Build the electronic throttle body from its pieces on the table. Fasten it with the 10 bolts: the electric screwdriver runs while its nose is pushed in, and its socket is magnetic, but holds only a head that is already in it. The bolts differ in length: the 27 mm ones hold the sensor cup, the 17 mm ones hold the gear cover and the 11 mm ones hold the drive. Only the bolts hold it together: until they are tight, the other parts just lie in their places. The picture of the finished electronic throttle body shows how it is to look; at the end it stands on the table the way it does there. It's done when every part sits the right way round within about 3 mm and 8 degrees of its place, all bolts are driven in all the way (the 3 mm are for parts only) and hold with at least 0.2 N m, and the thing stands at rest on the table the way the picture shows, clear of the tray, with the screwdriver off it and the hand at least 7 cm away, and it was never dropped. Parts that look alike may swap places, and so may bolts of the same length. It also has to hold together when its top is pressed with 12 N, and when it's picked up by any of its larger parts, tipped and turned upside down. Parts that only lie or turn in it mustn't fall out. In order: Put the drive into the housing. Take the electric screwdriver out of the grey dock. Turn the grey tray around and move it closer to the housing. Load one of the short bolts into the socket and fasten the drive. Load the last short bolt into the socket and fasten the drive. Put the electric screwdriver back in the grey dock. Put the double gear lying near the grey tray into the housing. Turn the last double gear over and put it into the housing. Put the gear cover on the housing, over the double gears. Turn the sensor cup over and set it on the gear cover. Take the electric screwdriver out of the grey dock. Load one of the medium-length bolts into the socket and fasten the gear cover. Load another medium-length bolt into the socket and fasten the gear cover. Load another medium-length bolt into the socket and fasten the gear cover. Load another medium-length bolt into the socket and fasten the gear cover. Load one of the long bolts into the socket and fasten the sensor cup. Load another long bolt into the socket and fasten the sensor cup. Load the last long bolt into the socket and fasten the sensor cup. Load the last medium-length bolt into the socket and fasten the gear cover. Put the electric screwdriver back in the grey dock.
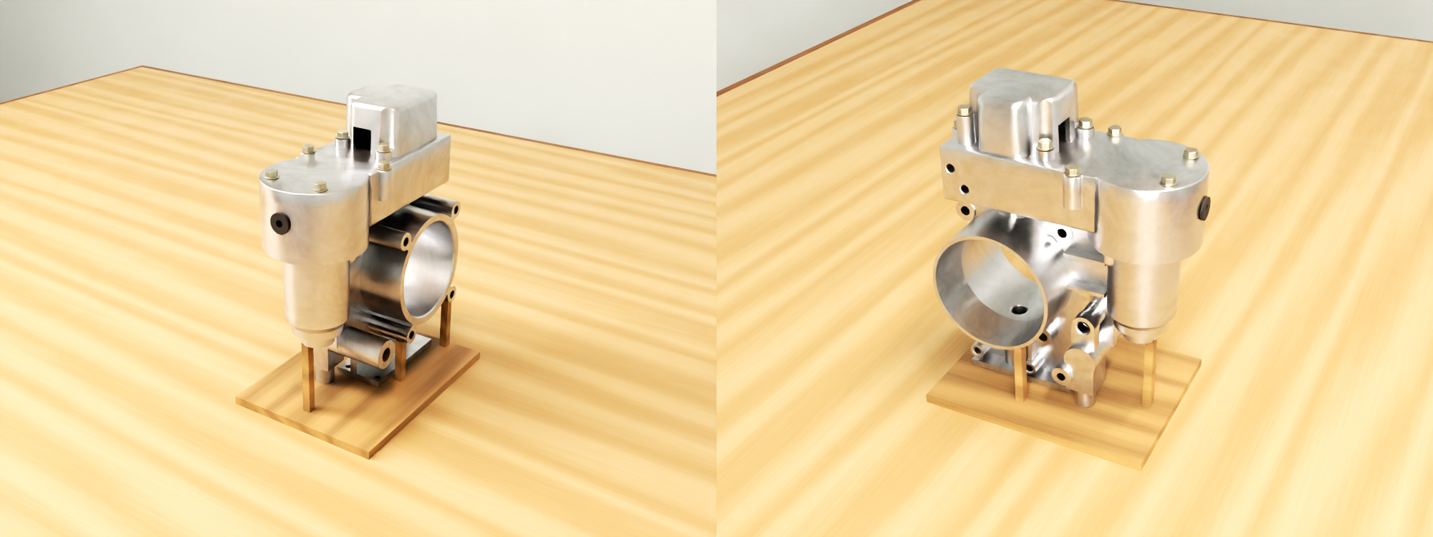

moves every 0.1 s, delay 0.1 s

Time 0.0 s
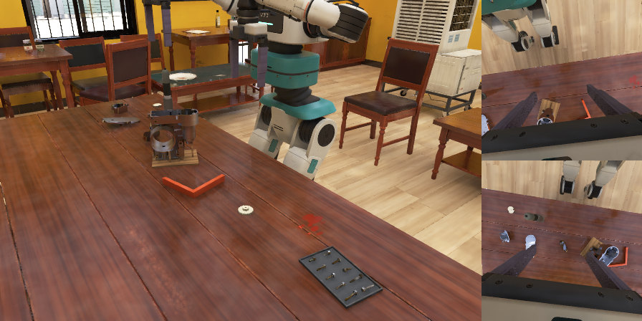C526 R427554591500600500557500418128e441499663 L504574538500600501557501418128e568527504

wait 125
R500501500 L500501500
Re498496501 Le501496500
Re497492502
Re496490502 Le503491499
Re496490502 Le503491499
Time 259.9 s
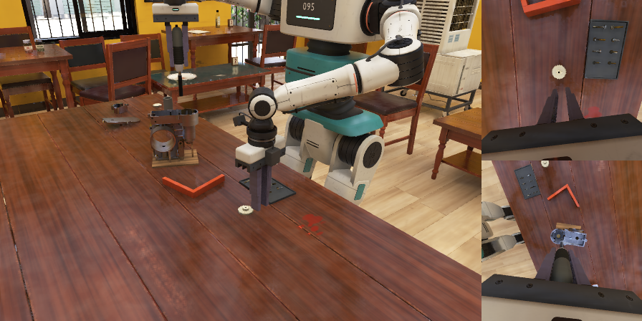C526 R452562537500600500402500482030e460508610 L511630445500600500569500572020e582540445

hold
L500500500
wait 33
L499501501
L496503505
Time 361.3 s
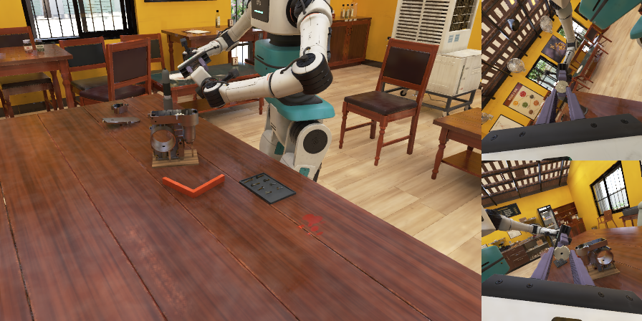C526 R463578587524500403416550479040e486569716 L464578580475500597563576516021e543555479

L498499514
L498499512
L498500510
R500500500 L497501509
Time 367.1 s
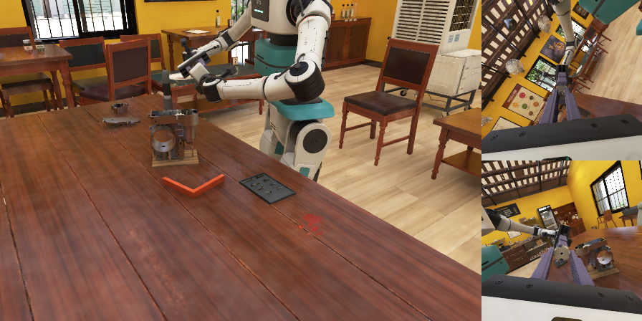C526 R463578588524500403416550479040e486568716 L462578589475501597562577515016e539560483

hold
hold
hold
hold
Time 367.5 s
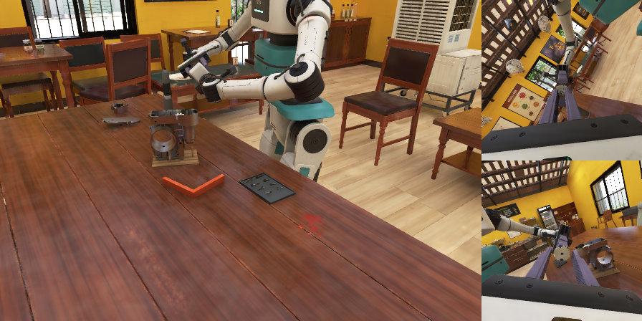C526 R463578587524500403416550479052e486568716 L462578589475500597562577516016e539560483

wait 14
R499500502
R498499506
R496499512
R494500518
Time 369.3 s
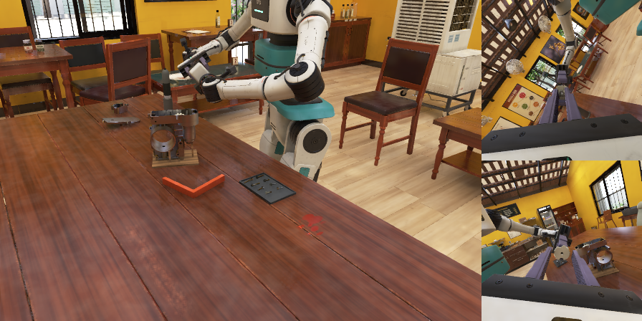C526 R462578589524500403416550479052e486568717 L462578589475500597562577516016e539560483

R493502521504499502500 L499500498498500500500
R494503520509499503500 L497500495496500500500
R496504514516500504500 L496501490490501501500
R498507509523500506500 L494503483483502502500
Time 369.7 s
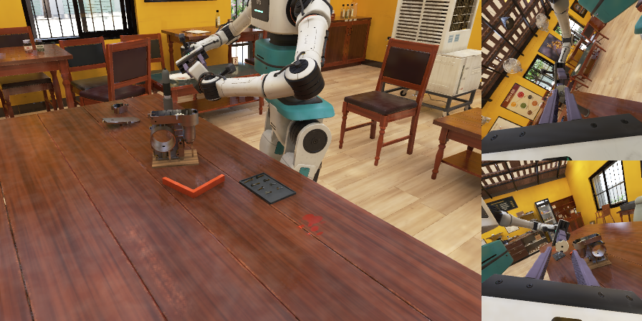C526 R460579598525510404415550483052e487562722 L461578587476505597562577512016e539558482

R499507506527499508500 L491504475477502502500
R499508504529499508500 L489505468472503502500
R499508505531500508500 L488507463469504502500
R498508506531501508500 L487508461469505501500
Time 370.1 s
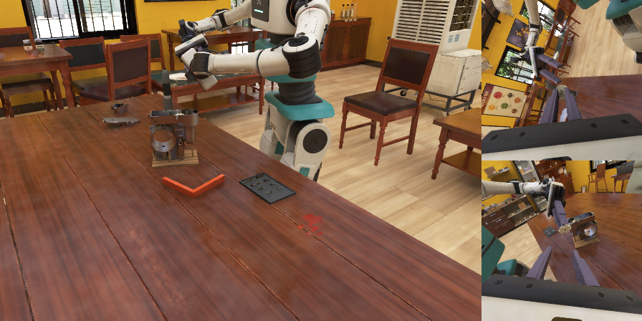C526 R459582600522551417410543502052e479547724 L457580576479539590559578480016e535544477

R497507507531501508500 L487509461469505500500e480470500
R497507507532500508500 L488510462469506500500
R497506508532500509500 L488509461470508500500
R497504508531501509500 L488508460470509499500
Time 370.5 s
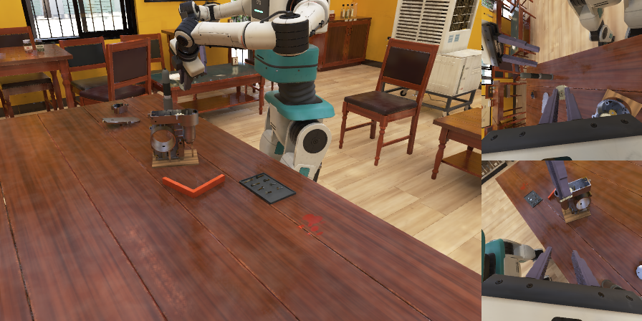C526 R458586603513586451405526520052e464539713 L451583559485575564554561441016e527531477

R497503508529501508500e471476446 L489507460470509497500
R498502508527500507500 L490507460470509496500
R498501507521500506500 L491509463472510496500
R500500505514500504500 L492510468475509496500
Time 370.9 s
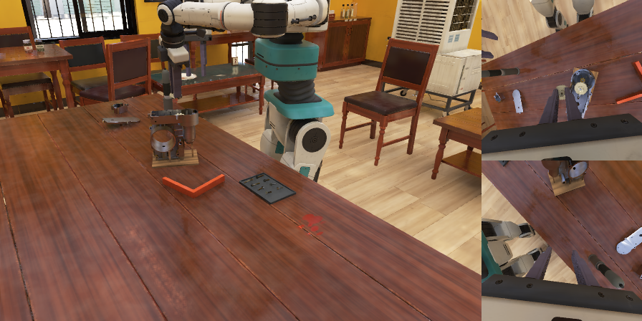C526 R457587607502600491404505527052e451529690 L446587541495596526545526414016e515522482

R500500503507500502500 L493508477481507496500
L496506486488505497500
L499504493494503499500
hold
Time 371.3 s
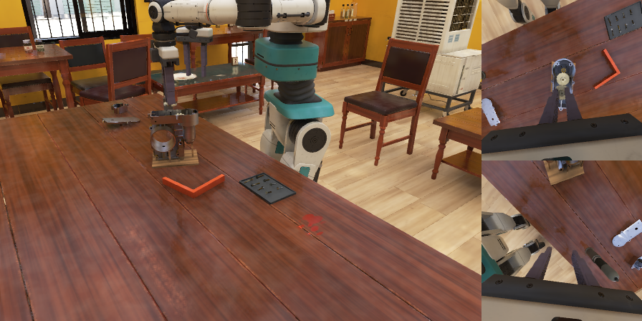C526 R457587608500600500404500528052e449527682 L444590531501600502537501407016e506519488

L500501500
hold
hold
hold
hold
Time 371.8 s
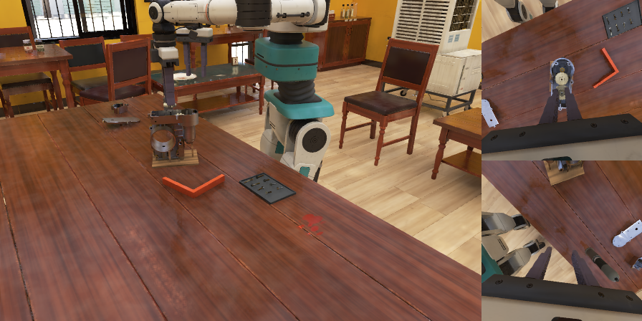C526 R457587608500600500404500528052e449527682 L443590531500600501537501407016e506519489

hold
hold
hold
R500499500 L500499500
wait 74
L500502500
L500506501
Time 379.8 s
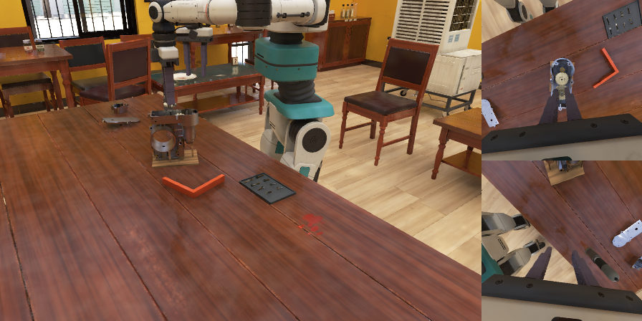C526 R457587608500600500404500528052e449527682 L443590531500600501537501407016e506519489

L500509501
L500511500499499500500
L499510500
L499506500
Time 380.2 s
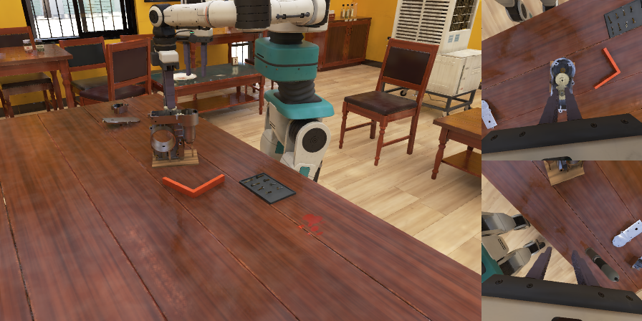C526 R457587608500600500404500528052e449527682 L443593531500600501537500407016e505520489

L499503500
L499502500
L500502501
L500503501
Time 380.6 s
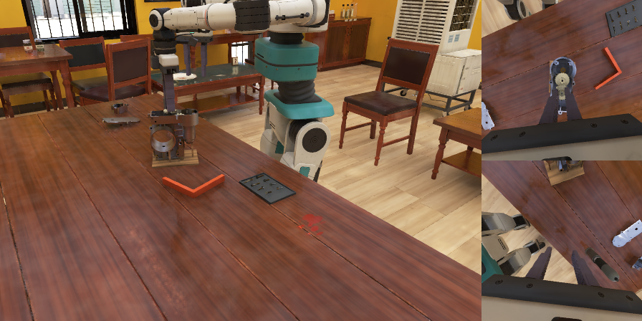C526 R457587608500600500404500528052e449527682 L443595531500600500538500407016e505521489

hold
L501503501
hold
hold
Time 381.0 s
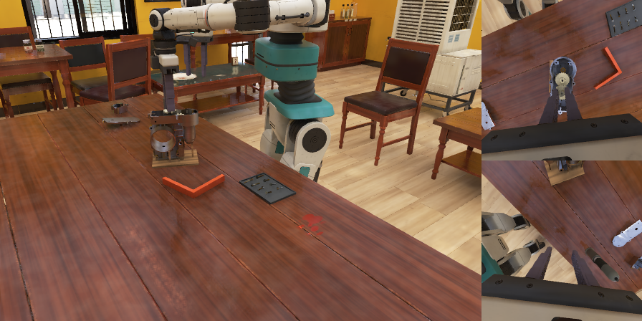C526 R457587608500600500404500528052e449527682 L443595531500600500538500407016e505521489

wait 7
L501502500
L501499501
L501498501
L501498500
hold
L500501500
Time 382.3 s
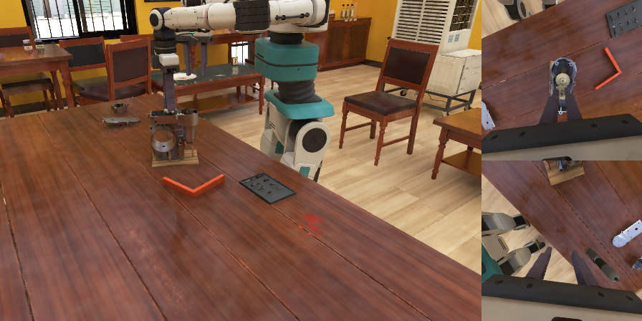C526 R457587608500600500404500528052e449527682 L443595532500600500537500407016e505521489

L500503500
L500504500
hold
hold
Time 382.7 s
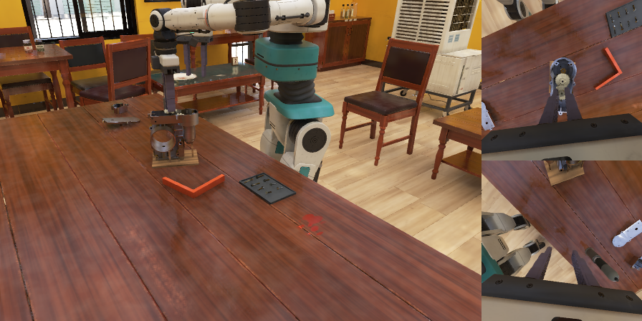C526 R457587608500600500404500528052e449527682 L443595531500600500537500407016e505521489

hold
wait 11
L500502500500501500500
L499505500500503500500
L499507501
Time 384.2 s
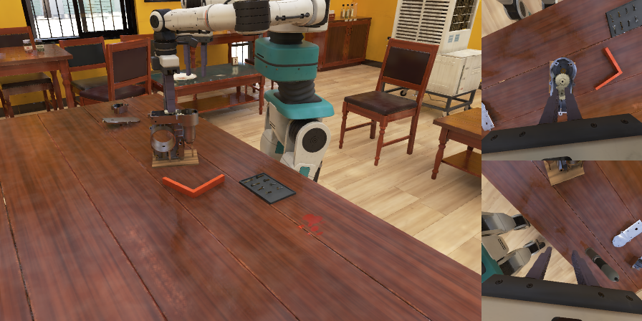C526 R457587608500600500404500528052e449527682 L443596531500600500537500407016e505521489

L500505501
L500502501501498500500
L500500501501497500500
L500500501500497500500
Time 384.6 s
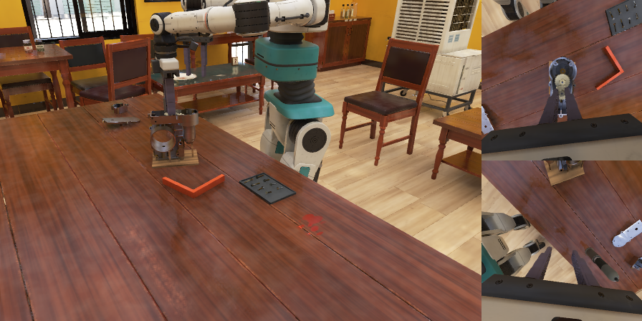C526 R457587608500600500404500528052e449527682 L443598531501600500536500407016e505522489

L500501500500497500500
hold
L500501500500501500500
L500501500500503500500
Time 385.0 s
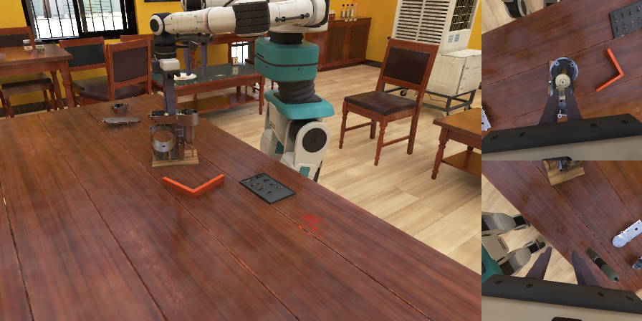C526 R457587608500600500404500528052e449527682 L443598531501600501540500408016e505523489

hold
hold
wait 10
L500501500
L500502500
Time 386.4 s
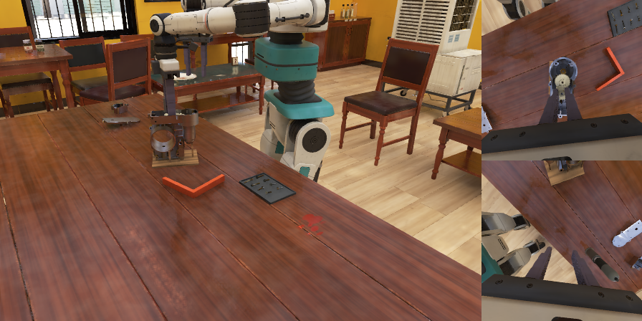C526 R457587608500600500404500528052e449527682 L443599531501600500537500407016e505523489

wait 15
L500500500
L500499500
hold
hold
hold
hold
